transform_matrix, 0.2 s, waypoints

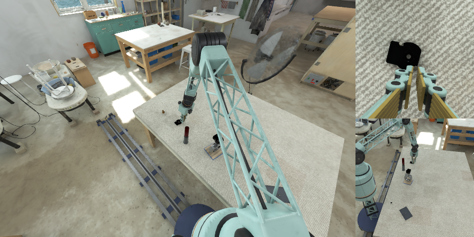R 836 340 48, 5 13 -99, 84 -54 -3, 8. Base. Head 12 50. Camera 55 226 1014, 63 13 -77, 21 -98 0
matrix: 0.543 0.838 0.051 0.836 0.828 -0.545 0.132 0.340 0.138 -0.029 -0.990 0.048; gripper: 0.008
base: 0.000 0.000 0.000
head: 0.210 0.874

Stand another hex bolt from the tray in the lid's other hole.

matrix: 0.543 0.838 0.050 0.835 0.829 -0.545 0.129 0.340 0.136 -0.029 -0.990 0.044; gripper: 0.007
